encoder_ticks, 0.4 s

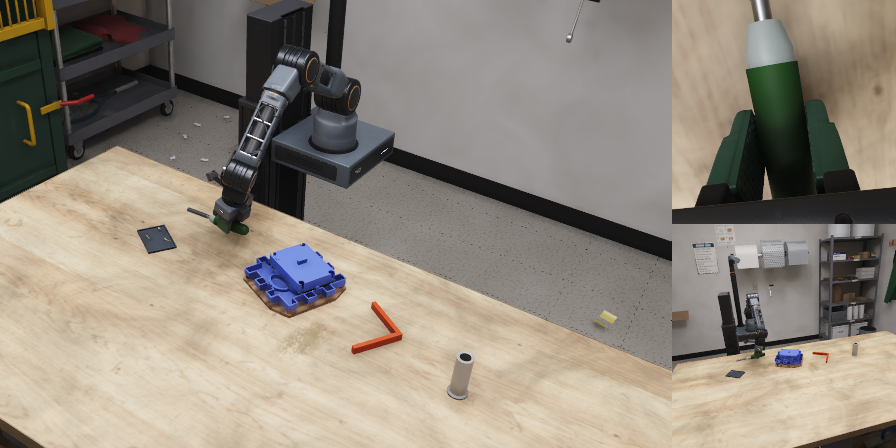R joints 86 50 84 -20 56 110, 43 -507 830, -29 13 -95, 7 99 11, 30. Torso joints 480. Base. Camera 1100 -1837 1964, -40 73 -55, 85 52 8
3025,2619,3001,1821,2691,3297,30,480,0,0,2048

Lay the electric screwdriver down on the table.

3025,2638,3081,1640,2560,3423,0,480,0,0,2048
